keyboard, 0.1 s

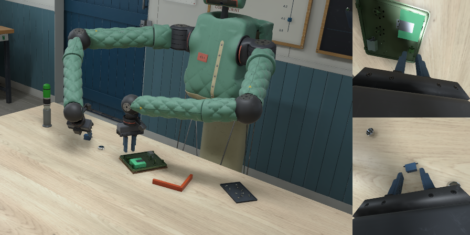R -365 855 1959, 13 75 65, 97 2 -22, 43. L -133 829 1772, 1 100 -1, -87 0 -49, 24. Base. Camera 898, 3 35 94, 100 -9 0

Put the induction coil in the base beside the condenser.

R> f1 i1 l1
